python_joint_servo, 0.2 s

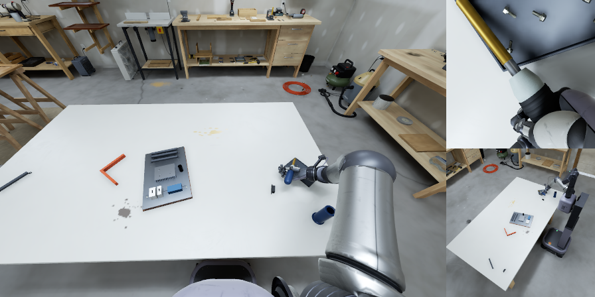R joints 100 31 -13 68 -106 68 -134, 540 -283 821, 61 79 4, -13 14 -98, 0, tips 14 56 98, 18 60 105, 4 31 101, -10 45 101. Torso joints 765. Base. Head 0 50. Camera 128 -2 1434, 65 0 -76, 0 -100 0
arm.servo_j([1.739, 0.541, -0.221, 1.185, -1.850, 1.193, -2.345])
arm.gripper.move(0.000)
arm.move_thumb(0.014, 0.056, 0.098)
arm.move_index(0.018, 0.060, 0.105)
arm.move_middle(0.004, 0.031, 0.101)
arm.move_ring(-0.010, 0.045, 0.101)
torso.move(0.765)
base.move(0.000, 0.000, 0.000)
head.move(-0.001, 0.866)

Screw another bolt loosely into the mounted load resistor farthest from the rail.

arm.servo_j([1.738, 0.539, -0.223, 1.181, -1.853, 1.194, -2.344])
arm.move_thumb(0.017, 0.069, 0.089)
arm.move_index(0.017, 0.053, 0.103)
arm.move_middle(0.004, 0.028, 0.100)
